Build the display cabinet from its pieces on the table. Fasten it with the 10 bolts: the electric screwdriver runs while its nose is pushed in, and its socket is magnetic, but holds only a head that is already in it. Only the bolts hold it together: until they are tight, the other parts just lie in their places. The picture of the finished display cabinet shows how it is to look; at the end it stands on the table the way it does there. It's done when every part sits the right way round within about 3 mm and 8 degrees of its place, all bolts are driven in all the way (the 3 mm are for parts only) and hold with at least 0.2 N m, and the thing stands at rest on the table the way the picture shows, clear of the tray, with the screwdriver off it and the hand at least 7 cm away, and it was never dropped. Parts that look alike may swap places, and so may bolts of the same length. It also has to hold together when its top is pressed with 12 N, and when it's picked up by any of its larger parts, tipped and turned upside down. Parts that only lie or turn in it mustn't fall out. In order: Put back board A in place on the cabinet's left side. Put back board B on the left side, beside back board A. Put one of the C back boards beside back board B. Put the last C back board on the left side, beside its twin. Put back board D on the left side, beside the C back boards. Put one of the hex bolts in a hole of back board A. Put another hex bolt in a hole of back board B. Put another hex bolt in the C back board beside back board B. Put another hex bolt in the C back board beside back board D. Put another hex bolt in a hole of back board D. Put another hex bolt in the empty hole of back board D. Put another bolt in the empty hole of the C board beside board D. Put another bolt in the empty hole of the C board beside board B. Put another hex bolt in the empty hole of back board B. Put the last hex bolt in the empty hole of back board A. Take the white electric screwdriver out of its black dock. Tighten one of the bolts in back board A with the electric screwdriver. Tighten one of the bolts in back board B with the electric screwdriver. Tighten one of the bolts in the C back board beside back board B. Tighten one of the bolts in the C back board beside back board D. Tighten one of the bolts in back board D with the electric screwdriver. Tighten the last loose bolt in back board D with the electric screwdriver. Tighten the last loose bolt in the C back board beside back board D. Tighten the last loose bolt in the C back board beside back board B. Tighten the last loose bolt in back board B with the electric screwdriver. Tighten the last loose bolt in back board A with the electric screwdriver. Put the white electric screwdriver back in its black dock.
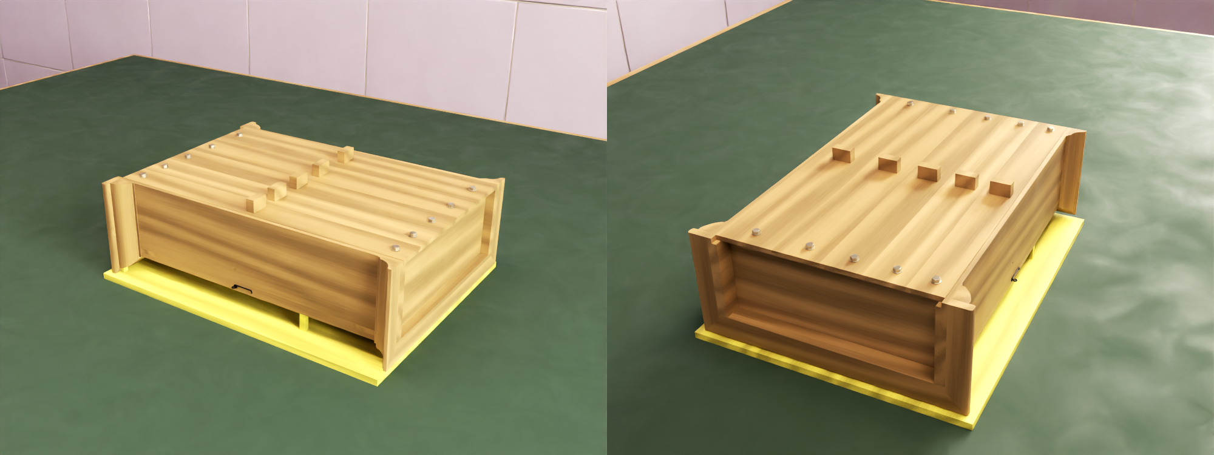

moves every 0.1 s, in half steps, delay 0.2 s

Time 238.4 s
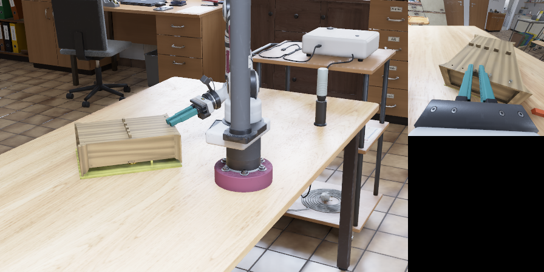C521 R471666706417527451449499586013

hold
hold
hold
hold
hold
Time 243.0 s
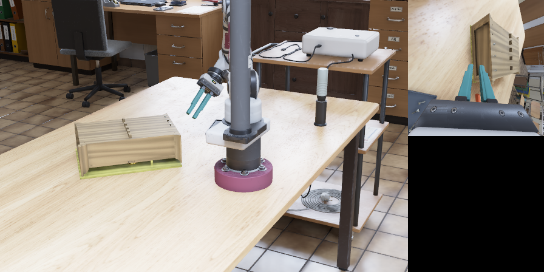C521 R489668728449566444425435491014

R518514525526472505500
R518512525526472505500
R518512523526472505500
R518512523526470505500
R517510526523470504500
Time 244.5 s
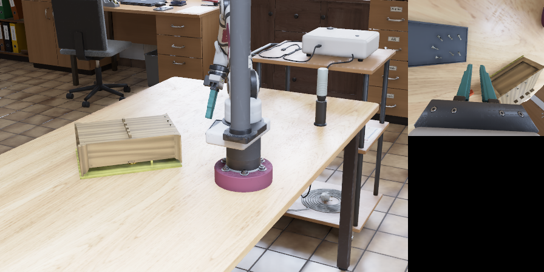C521 R504678747478591465481461410017

R518512525519466499500
R517512526519466499500
R517512526519466499500
R518512525518466497500
R518512525518466497500
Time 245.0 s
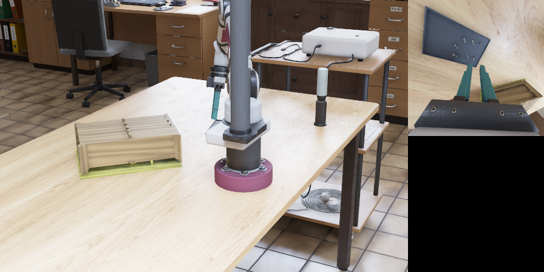C521 R509681754487596475511477403017

R520514524518466497500
R520512524518466497500
R518510525517466495500
R518510523517468495500
R515510522515468494500
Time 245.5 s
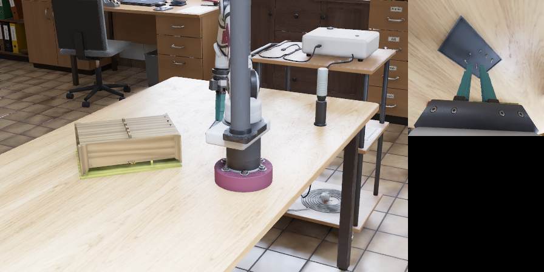C521 R514685761494599488541491409017

R514508520513472495500
R510506515509480496500
R506502509506488498500
hold
hold
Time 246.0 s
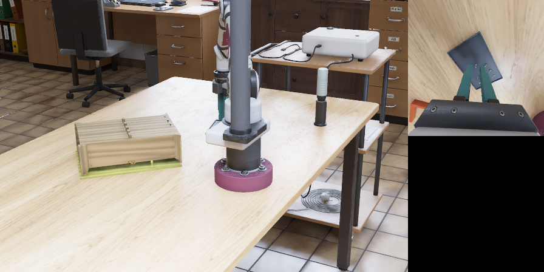C521 R518687766500600499563500422017

R500500500
hold
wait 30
R500502500500498500496
R500508500500496500500
R501514502500494500500
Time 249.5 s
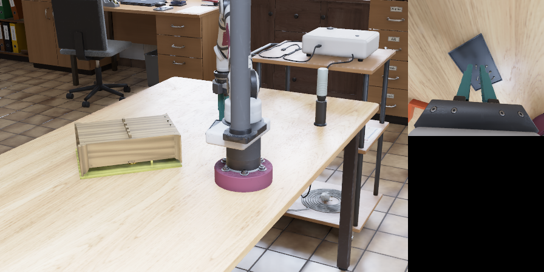C521 R519687767500600500565500424017

R501520502500490500500
R501520502500490500500
R501516502
R501512502
R500508500
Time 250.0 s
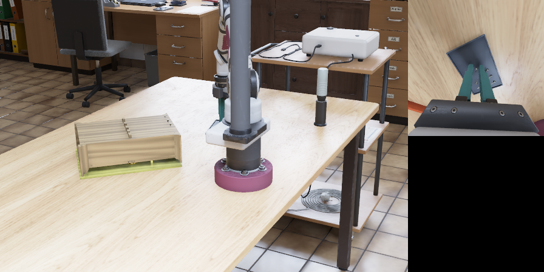C521 R519692767500600500570500429013

R500504500
hold
hold
R500500500502500499487
hold
R500500500500500500500
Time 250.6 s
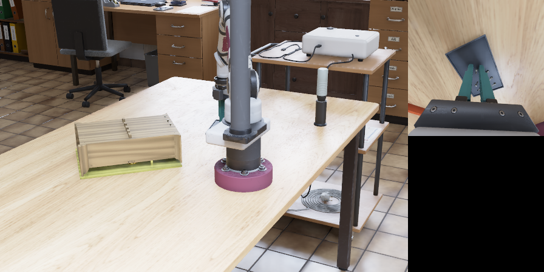C521 R519693767500600500570500429013

hold
hold
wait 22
R500498500
R499492498
R493482492502500499500
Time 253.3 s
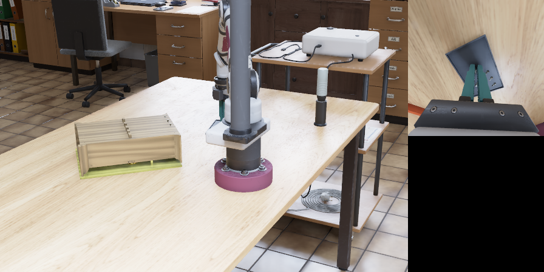C521 R519693767500600501570500429006

R483472483505498496500
R470464467509496490500
R459460451512496487500
R452464437516496485500
R446468429518494485500
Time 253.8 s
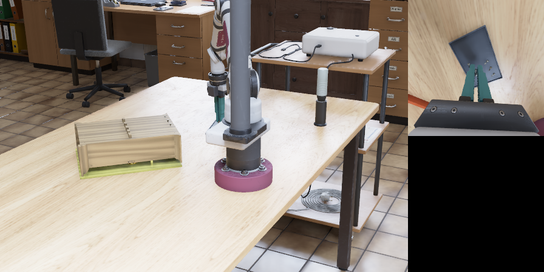C521 R514686762505600507571501430006

R445470427517494483500
R449470425515494483500
R453468424516494485500
R453468424518494485500
R453468420519494484500
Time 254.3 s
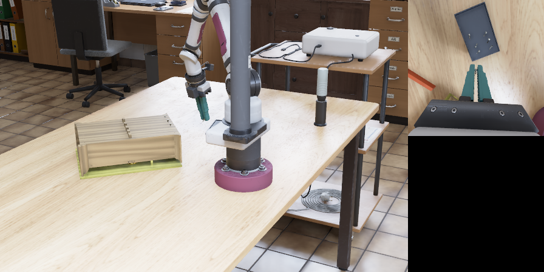C521 R501677744519595524575502434006

R456468416519494482500
R461468417519494484500
R463468418521494483500
R467468416521494483500
R469466411521494483500
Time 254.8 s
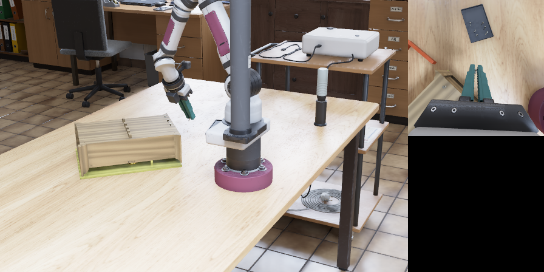C521 R489668722530584544580503440006

R473468410523494482500
R476476411523494482500
R479488418523496482500
R483498425521496483500
R490506442515498488500
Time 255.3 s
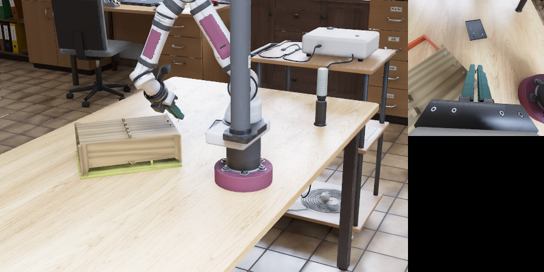C521 R482660699538566565584504446006

R494512464510498494500
R497512482
hold
hold
hold
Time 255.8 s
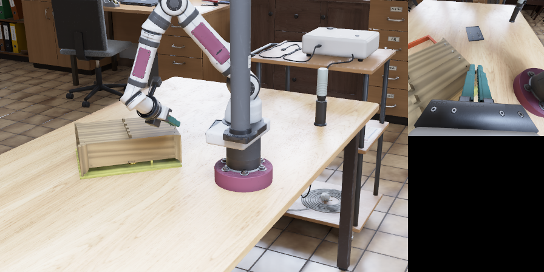C521 R480661688541555573586504449006

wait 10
R499500503
R498500516
R494502528
R492504533
R492508533
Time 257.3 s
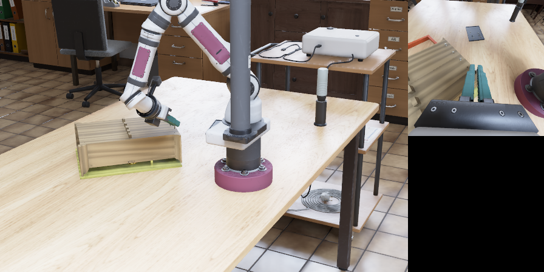C521 R479662690541556572586504448006

R492510529
R492512523
R494510513
R500508504
R501506502
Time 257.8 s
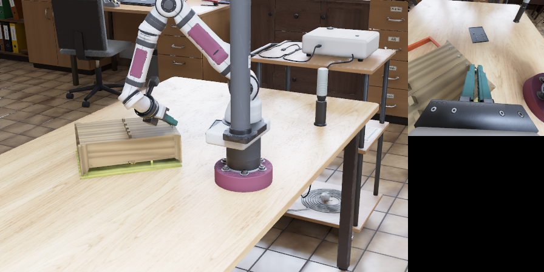C521 R477664698541556572586504448006

R501506502
hold
R501502502
R501500502501500497500
R502500499503500497500
